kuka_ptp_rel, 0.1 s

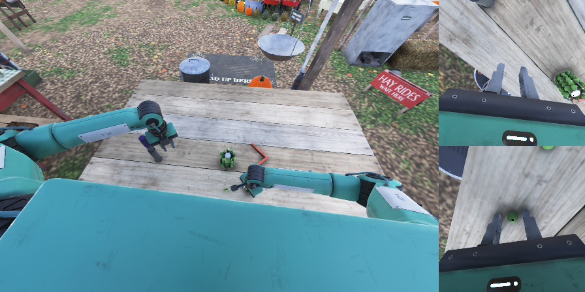R joints 43 35 -95 112 -139 77 -44, 349 -111 16, -1 0 -100, 78 62 0, 36. L joints 52 61 -71 124 -113 88 -84, 441 281 221, 0 0 -100, 58 -82 0, 27. Torso joints 775. Base. Camera 123 9 792, 52 6 -85, 12 -99 0

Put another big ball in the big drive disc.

R: GRIP(0.4)
